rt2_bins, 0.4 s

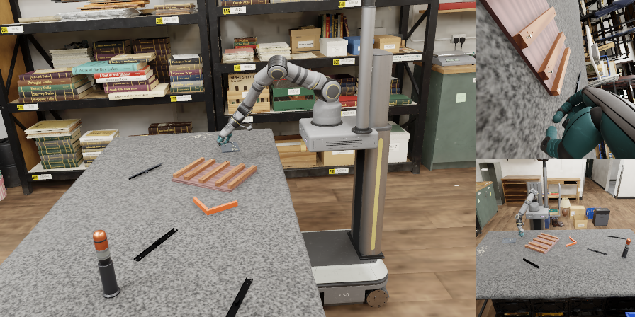R 567 -107 67, 28 -33 -90, 76 65 0, 2, tips 15 29 90, 15 50 92, 6 36 62. Base. Camera 474 1844 743, 1 -93 -36, -100 1 -6

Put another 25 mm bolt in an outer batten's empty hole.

0 119 109 128 144 139 75 248 128 128 128 128 128 128 128 128 128 128 128 128
